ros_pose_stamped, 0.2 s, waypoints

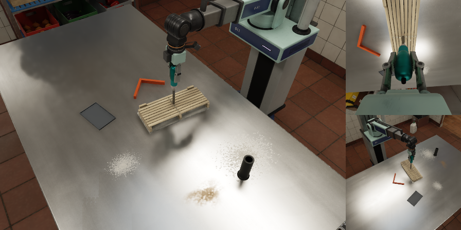R 677 91 213, 5 0 -100, 12 99 0, 34. Base. Camera 1202 821 987, -38 -54 -75, -82 58 0
pose: {position: {x: 0.6771, y: 0.0911, z: 0.2132}, orientation: {x: 0.058, y: 0.998, z: 0.000, w: 0.024}}
gripper: {position: 0.0338}
base: {forward: 0.0000, left: 0.0000, turn_left: 0.000}

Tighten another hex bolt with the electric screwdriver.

pose: {position: {x: 0.6774, y: 0.0910, z: 0.2104}, orientation: {x: 0.058, y: 0.998, z: 0.000, w: 0.022}}
gripper: {position: 0.0241}
